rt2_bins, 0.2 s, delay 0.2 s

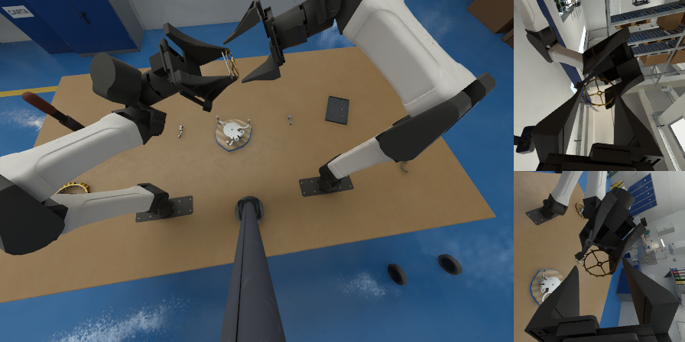R 248 -24 381, 3 93 -37, 32 35 88, 75. L 249 -1 372, -2 -93 36, 93 11 35, 58. Camera -103 -9 621, 38 -6 -92, -15 -99 0

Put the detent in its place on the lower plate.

0 128 128 128 128 128 128 0 128 128 128 128 128 128 69
